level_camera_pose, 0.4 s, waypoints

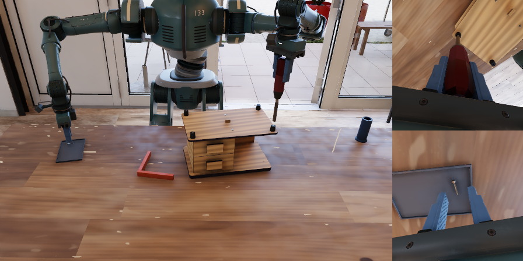R -514 714 1108, -1 100 0, -32 -1 95, 32. L 264 388 949, 0 100 0, -56 0 83, 31. Base. Camera 753, 0 53 85, 100 0 0
R371678527499600500468499595032 L566597487500600500444500583031 B500500500

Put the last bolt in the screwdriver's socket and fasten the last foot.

R372681527499600500465499594009 L566597487500600500444500583000
